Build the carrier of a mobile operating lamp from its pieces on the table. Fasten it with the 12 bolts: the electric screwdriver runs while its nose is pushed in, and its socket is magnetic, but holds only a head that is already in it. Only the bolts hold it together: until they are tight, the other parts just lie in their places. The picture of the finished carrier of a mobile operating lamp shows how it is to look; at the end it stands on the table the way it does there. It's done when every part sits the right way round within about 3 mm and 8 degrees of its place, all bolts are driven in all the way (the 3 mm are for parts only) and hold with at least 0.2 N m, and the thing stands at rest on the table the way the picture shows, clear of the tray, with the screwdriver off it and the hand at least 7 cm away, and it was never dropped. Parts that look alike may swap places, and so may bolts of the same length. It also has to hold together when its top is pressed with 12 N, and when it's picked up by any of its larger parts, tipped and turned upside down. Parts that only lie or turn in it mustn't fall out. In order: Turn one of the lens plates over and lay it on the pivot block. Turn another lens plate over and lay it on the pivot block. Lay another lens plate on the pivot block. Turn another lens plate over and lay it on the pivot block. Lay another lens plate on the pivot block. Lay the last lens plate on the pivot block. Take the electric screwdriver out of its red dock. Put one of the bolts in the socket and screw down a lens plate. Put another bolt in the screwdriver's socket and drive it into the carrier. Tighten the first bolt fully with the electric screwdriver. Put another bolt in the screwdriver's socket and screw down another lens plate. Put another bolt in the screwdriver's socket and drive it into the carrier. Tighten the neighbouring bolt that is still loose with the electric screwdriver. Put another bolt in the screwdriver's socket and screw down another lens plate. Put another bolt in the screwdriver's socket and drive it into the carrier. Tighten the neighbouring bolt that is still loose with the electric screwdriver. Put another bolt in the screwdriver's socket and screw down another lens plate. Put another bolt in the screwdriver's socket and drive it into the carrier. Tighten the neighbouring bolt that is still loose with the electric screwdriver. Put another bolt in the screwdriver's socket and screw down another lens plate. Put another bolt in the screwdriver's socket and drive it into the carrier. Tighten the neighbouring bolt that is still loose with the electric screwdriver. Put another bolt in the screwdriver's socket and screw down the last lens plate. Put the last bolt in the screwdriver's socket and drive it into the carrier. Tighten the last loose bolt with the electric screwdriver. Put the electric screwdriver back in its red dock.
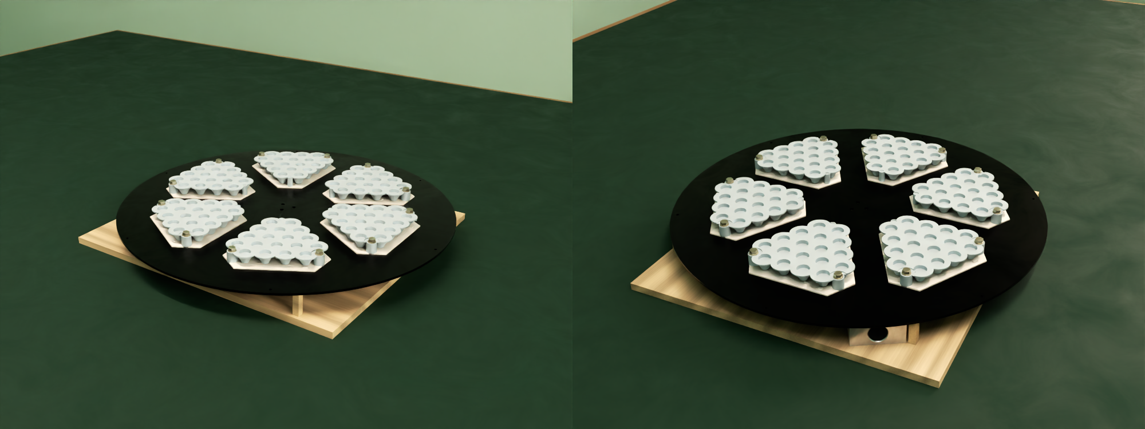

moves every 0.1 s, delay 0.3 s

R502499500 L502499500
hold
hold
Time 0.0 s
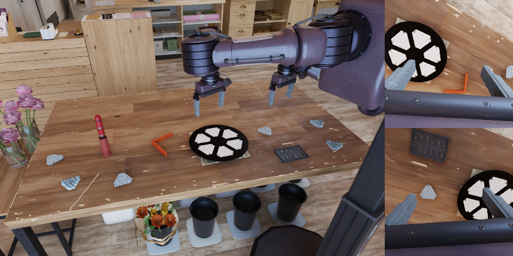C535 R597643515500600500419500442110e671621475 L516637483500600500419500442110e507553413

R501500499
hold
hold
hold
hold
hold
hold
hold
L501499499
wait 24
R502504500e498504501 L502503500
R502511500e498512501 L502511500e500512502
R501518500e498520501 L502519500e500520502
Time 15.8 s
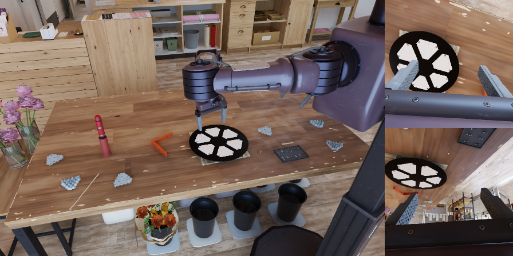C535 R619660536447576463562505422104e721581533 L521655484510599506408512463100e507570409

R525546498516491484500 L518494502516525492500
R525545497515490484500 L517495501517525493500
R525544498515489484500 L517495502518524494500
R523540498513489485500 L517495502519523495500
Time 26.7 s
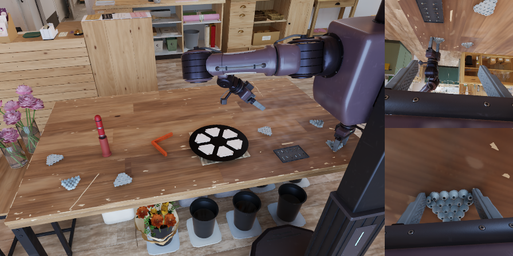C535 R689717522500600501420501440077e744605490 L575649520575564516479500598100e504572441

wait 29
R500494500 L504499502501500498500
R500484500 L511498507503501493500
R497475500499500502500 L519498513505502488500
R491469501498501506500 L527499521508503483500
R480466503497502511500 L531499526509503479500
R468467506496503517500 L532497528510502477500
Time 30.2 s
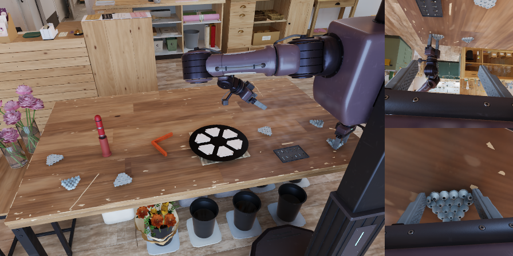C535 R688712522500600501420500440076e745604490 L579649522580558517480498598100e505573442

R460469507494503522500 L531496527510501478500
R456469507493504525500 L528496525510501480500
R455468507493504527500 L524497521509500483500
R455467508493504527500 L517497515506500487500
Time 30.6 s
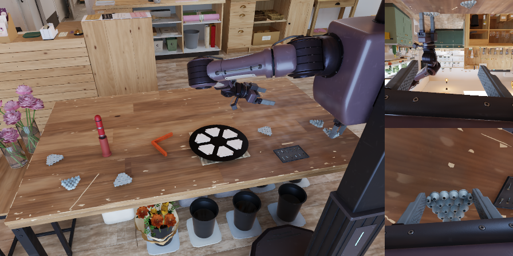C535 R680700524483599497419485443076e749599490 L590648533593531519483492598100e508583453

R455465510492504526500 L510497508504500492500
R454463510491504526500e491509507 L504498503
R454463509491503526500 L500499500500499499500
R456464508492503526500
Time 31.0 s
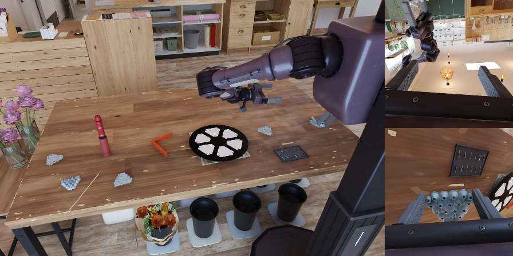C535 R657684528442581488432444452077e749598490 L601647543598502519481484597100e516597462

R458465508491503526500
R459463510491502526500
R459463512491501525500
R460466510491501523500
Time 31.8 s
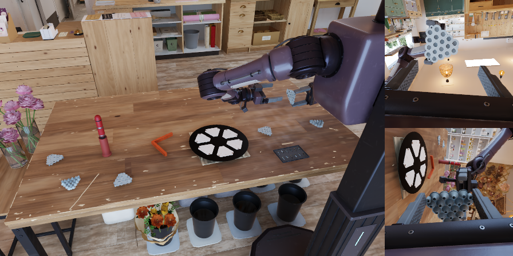C535 R619652537403513478492403479077e734614495 L602647544598500520480484597100e517598462

R500499499
hold
hold
hold
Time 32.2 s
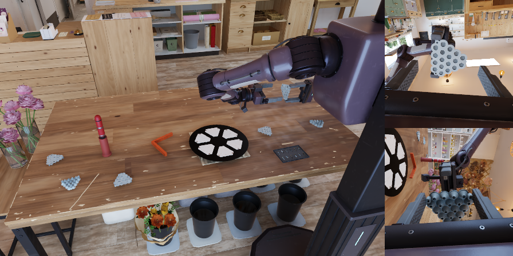C535 R613647539402500478504401484077e727618496 L602647544598500520480483597100e517598462

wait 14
L504498499501500500490
L513497501
L520496502501499500500
L520497502
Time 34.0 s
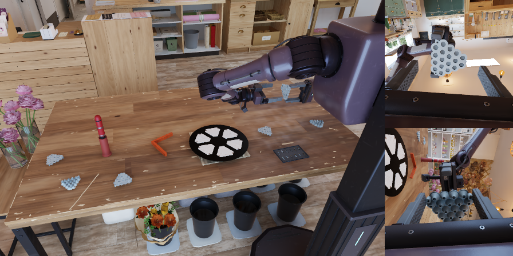C535 R614647539402500478503401483077e727618496 L602647544598500520480483597100e517598462

L518499501
L515500501
L510499501
L505499500
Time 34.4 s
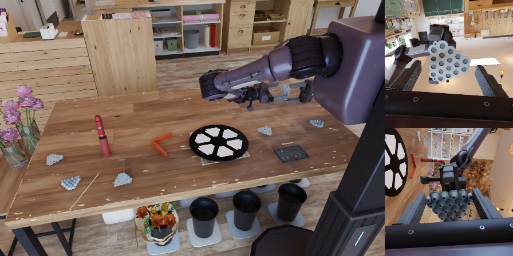C535 R614647539402500478503401483077e727618496 L609646545598500521479482596090e519600464

hold
hold
L500500498500500500460
L500500499500500500460
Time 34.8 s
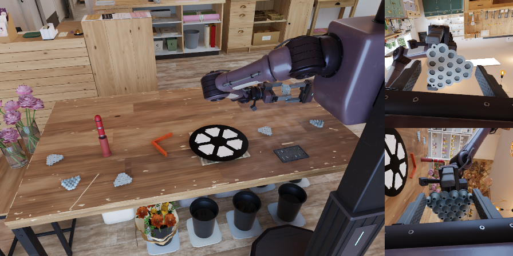C535 R614647539402500478503401483077e727618496 L614646546598500521479482596090e520601465

L500499499500500500460
hold
L500499498500500500460
L501499498500500500490
L501499498500500500490
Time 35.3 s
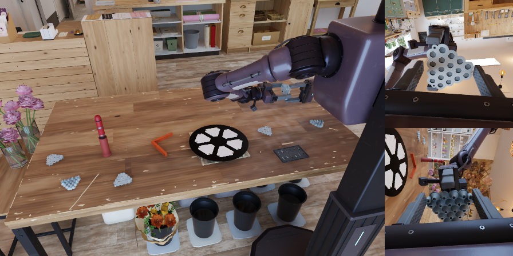C535 R614647539402500478503401484077e727618496 L613646546598500521479482596076e520601465

R500499500500501500500 L501499498500500500490
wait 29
R500499500500500500519
hold
hold
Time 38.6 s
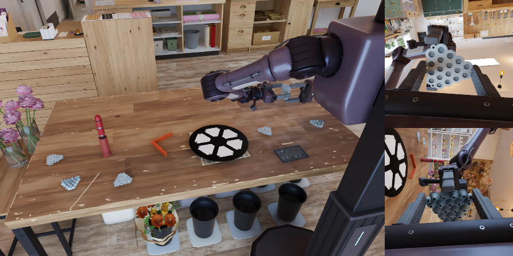C535 R614647539402500478504401484076e727618496 L613646546598500522479482596073e520601465

R500499499500501500500
hold
L500499499
R501500499 L499500499
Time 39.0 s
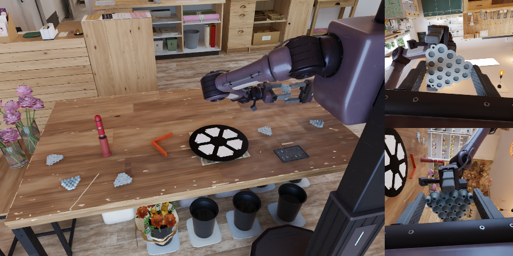C535 R614647539402500478504401484086e727618496 L613646546598500522479483596073e520601465

R509500501 L491500497
R519500503 L481502494499500502500e493490497
R528500503504500499500 L472511488497500509500
R533502502509500498505 L467521483495500516500
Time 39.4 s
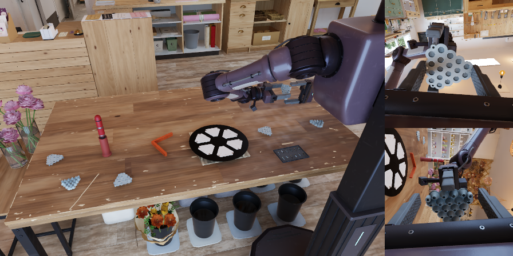C535 R614647539402500479504401484095e727618496 L613646546598500522479482596073e520601465

R533502500518498496500 L465529480492500521500
R531501498528497493500 L465533479491499524500
R527500496533496491500 L464533480491499525500
R525500495535494491500 L463532480491499525500
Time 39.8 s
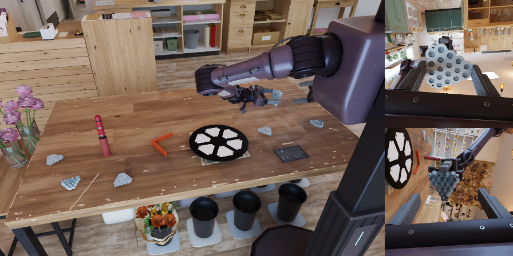C535 R627648541402505479501404474095e734614495 L600653540596518521481485597073e514594461

R524499495534491491500 L461531479491499525500
R524499495533489491500 L460532478491498525500
R524500495533487491500 L459531478492497525500
R524500496532486491500 L458530478492498525500
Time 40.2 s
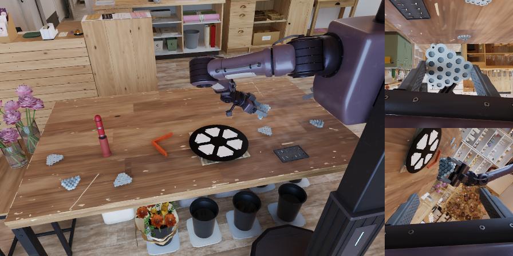C535 R637649540405525480494425434101e745601494 L585666532584551519483491598073e509584457

R524500496529485491500 L458528479492497525500e500493504
R522501496527484491500 L459528479492497526500
R518501496521487492500 L460528478493497526500
R513500498514491495500 L460529476494496525500
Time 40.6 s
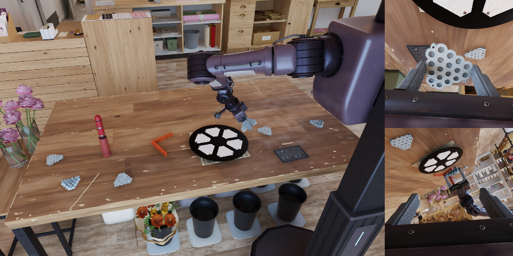C535 R650649538416551482505473404100e752589493 L564682521554584512482498598073e508580455

R507500498508494497500 L463529478494496524500
L468528481495497521500
L479525488497498514500e507509516
R500499499 L491521495499499506500
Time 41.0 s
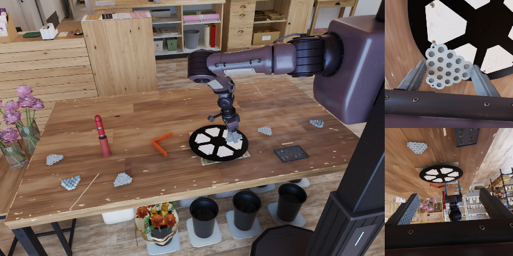C535 R656649537424563484520498402100e755582491 L548693513522597505477500597073e508579456

L498512499500500502500
hold
hold
hold
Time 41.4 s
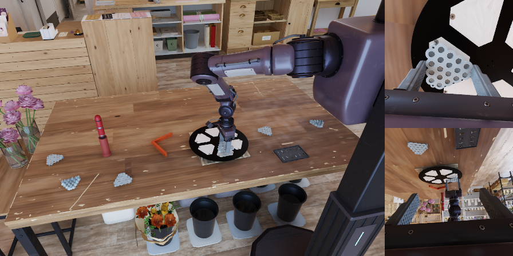C535 R657649537425564484522500402100e755583491 L538705507500600500474501597073e510583461

hold
hold
hold
hold
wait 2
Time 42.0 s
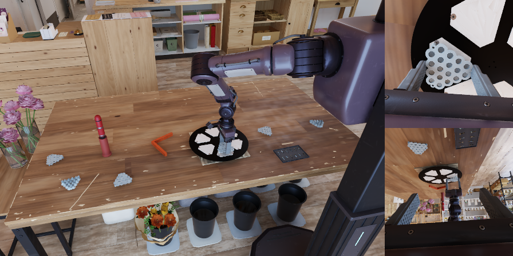C535 R657649537425564484522500402100e755583491 L538705507500600500474500597073e511583461

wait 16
L500500499
L500503499
L500507500
L499508501
L499507501
L500505500
hold
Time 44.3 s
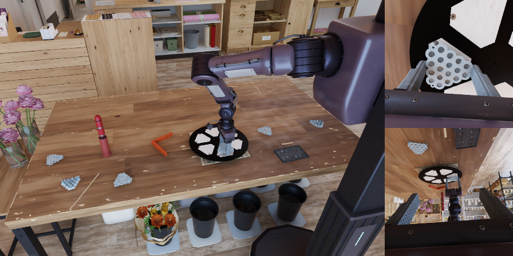C535 R657649537425564484522500402100e755583491 L538707507500600500474500597073e511584462

L501501499
L501501499500500500514
hold
hold
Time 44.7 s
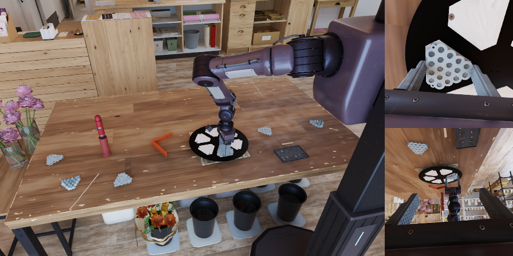C535 R657649537425564484522500402100e755583491 L538710508500600500474500597073e512586463

hold
L500499499
hold
hold
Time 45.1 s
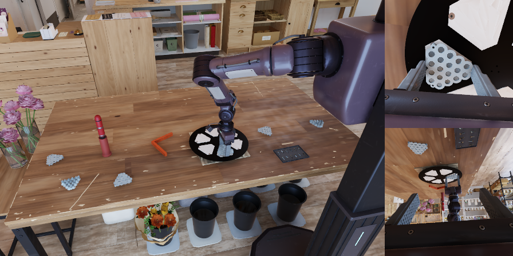C535 R657649537425564484522500402100e755583491 L538710508500600500474500597073e512586463

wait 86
R501500499500500500503 L500499500
R504506503500501497500 L500491500
R509515509500501493500 L501481500
R514523516501502489500 L505473500501501497500
R519530521501503485500 L510468500502501493512
